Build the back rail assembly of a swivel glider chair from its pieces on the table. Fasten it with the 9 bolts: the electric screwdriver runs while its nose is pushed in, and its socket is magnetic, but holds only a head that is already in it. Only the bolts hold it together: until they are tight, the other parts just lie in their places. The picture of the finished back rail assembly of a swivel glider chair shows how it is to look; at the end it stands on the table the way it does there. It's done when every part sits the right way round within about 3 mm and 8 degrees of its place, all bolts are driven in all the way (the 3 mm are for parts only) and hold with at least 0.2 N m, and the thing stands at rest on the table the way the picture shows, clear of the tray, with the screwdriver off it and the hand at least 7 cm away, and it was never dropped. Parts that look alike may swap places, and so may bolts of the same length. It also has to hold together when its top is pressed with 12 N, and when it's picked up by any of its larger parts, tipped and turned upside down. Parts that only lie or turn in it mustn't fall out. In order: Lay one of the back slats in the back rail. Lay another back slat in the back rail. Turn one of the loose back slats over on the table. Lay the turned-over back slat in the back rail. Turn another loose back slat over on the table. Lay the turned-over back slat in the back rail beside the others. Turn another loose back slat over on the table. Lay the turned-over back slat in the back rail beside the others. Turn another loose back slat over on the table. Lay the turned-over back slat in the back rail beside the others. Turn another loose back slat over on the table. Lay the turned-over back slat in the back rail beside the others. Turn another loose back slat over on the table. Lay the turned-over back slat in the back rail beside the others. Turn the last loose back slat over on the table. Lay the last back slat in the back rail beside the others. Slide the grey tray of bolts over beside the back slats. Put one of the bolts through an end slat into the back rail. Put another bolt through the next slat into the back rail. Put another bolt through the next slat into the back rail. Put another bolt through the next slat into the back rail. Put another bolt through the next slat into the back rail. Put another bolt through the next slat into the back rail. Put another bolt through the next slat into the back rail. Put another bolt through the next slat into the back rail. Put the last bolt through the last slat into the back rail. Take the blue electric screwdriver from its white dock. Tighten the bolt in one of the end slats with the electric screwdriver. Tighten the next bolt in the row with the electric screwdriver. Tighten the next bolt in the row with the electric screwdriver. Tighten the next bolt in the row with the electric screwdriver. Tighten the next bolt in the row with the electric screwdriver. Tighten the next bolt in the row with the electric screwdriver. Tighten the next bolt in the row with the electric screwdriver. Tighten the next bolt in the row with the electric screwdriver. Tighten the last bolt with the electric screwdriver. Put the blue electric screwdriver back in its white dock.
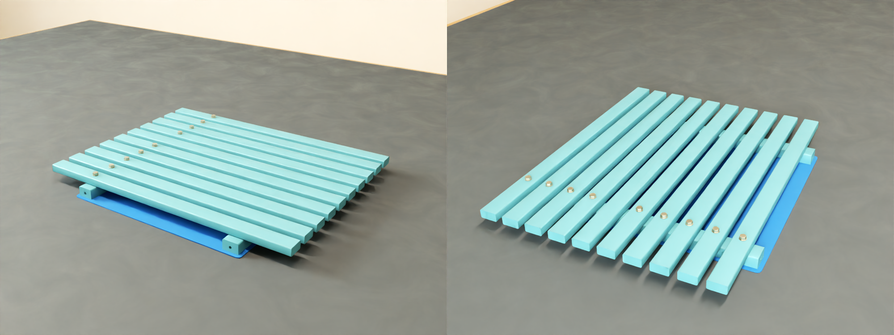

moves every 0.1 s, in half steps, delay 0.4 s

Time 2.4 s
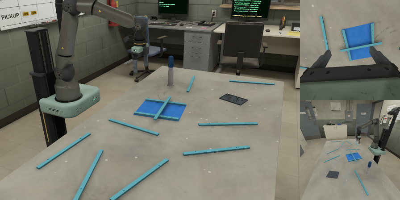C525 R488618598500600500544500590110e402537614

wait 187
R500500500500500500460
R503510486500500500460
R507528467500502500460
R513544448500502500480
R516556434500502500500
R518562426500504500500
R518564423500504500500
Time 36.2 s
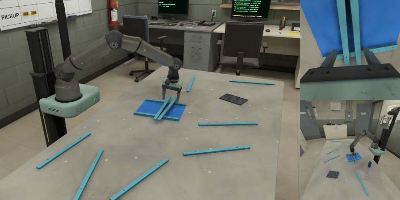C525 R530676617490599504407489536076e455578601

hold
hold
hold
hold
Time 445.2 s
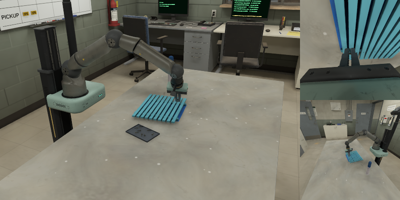C525 R542669606511589544403499526006e456578600

hold
R500502500500500500500
hold
hold
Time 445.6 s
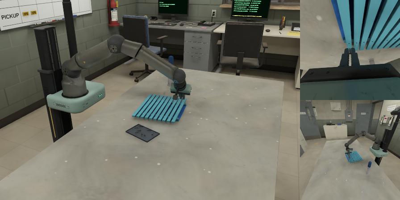C525 R549671615519580557405500532006e458583597

hold
hold
hold
hold
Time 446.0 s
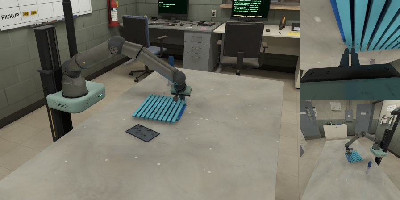C525 R549672616519579558405500533006e458584596

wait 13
R500504500
R501510502
R501514502
R501512502
R500510500
R500508500
hold
R500502500
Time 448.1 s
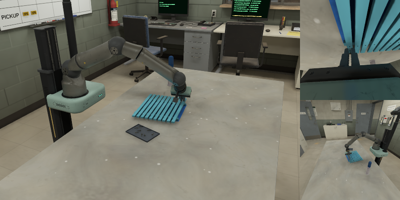C525 R549674616519579558405500532006e459585596

hold
hold
hold
hold
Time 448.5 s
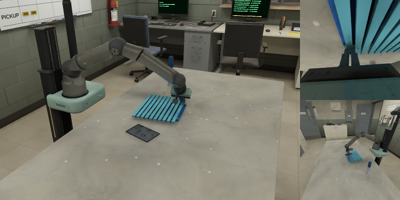C525 R549676616519579558405500533006e459586596

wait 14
R500500500500500500515
R500500500500500500503
R499494498
R497476495498502501500
R488464486492506503500
R476472468483512507500
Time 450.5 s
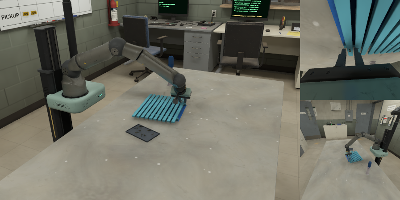C525 R549676616519579558405500533021e459586596

R465486451476518511503
R459496446475522512500
R458498444473522513500
R456498443472522516500
